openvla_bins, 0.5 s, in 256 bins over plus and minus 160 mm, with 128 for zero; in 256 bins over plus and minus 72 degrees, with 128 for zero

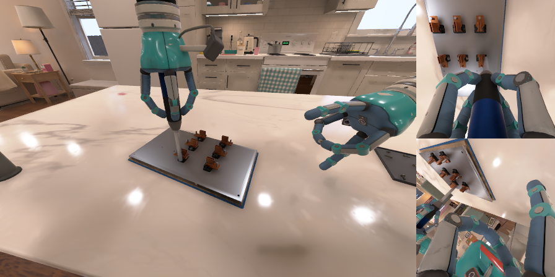R 207 11 259, -81 53 24, 12 56 -82, 0, tips 0 -5 110, 75 0 122, 0 6 110, -76 0 122. L -70 -55 280, 1 83 56, 33 52 -79, 24, tips 0 19 122, 18 0 122, 0 -18 122, -19 0 122. Base. Camera 262, 0 -83 -56

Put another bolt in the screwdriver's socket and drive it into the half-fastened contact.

128 128 128 128 128 128 0 128 128 128 128 128 128 128 128 128 128 128 128 131 112 118 128 128 127 18 128 128 128 128 128 128 128 128 128 128 128 128 128 128 128
